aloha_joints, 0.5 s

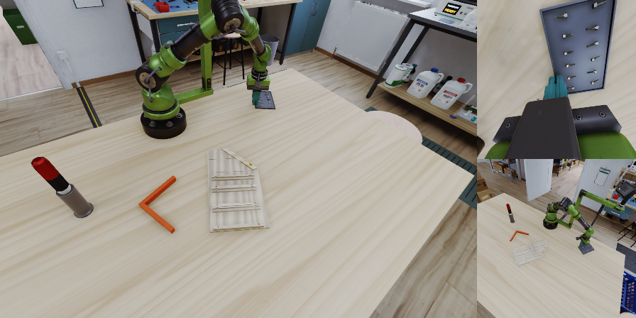R joints -42 47 50 106 -62 58 -46, 68 415 16, -1 2 -100, 55 83 1, 3. Camera 703 -203 584, -50 44 -74, 59 80 8
[-0.741, 0.817, 0.876, 1.844, -1.080, 1.012, -0.810, 0.03]

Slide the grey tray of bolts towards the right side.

[-0.657, 0.763, 0.882, 1.947, -1.066, 0.971, -0.808, 0.19]
